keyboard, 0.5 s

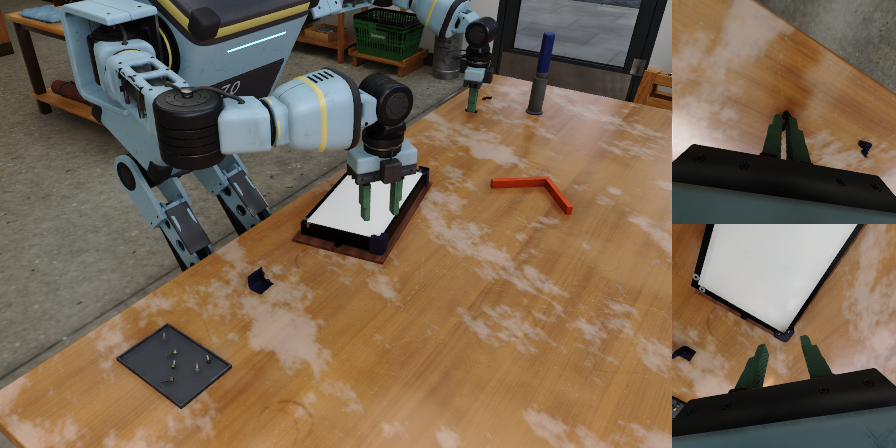R 77 548 885, 0 100 0, 93 0 36, 46. L 384 621 1559, 0 100 0, 36 0 93, 8. Base. Camera 645, 0 55 84, 100 0 0

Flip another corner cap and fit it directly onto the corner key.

L> r35 x2
